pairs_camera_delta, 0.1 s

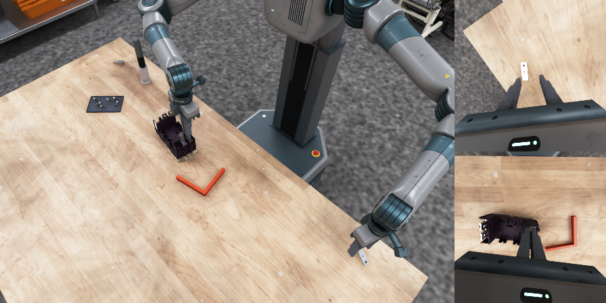R -148 -76 1250, -1 59 80, 59 65 -47, 4. L 414 302 1051, 0 59 81, -91 33 -24, 50. Base. Camera 1083, 0 -59 -81

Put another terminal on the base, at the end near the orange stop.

R: position x=+0 y=+3 z=+4 rotation rx=+0.2 ry=+0.0 rz=-0.1 grip=-4 | L: position x=+0 y=+0 z=+0 | base forward=+0 left=+0 turn_left=+0.0
